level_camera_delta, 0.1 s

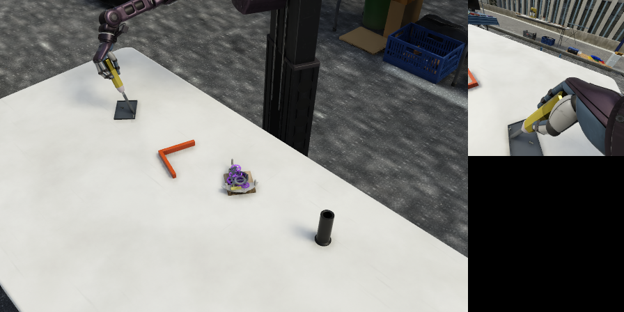R -432 1006 1564, 35 89 -30, -65 0 -76, 21, tips 12 13 104, 20 44 105, 4 47 105, -8 36 47, -18 35 42. Base. Camera 1164, 0 66 75, 100 -1 0

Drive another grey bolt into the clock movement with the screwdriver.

R488507512499516490485t500513498i499496499m500492496r500500500l500499501 B500500500
